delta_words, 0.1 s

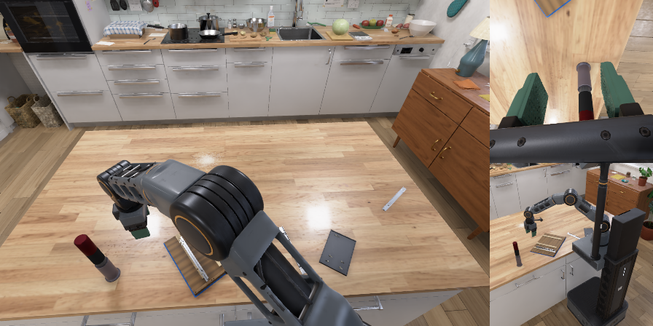R -294 589 382, -4 100 3, 28 4 -96, 62. Base. Camera 829, 0 68 73, 100 0 0

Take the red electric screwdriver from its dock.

R left 41 up 27 near 5 tipnear 2 cw 5 tipleft 5 B500500500
